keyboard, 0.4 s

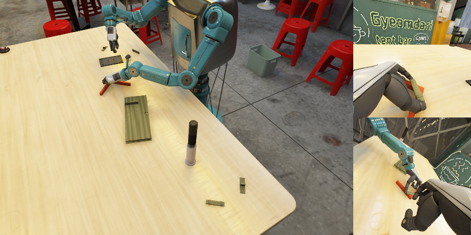R -353 700 1257, 7 100 -3, 0 -3 -100, 18, tips 17 24 107, 17 70 108, 6 44 74. L -376 804 1104, -38 71 60, 85 0 53, 43, tips 16 -7 125, 15 -86 126, 6 -44 63. Base. Camera 833, 0 71 71, 100 -1 0

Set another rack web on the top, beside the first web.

L> d1 r16 l1 x15 thumb 1 0 0
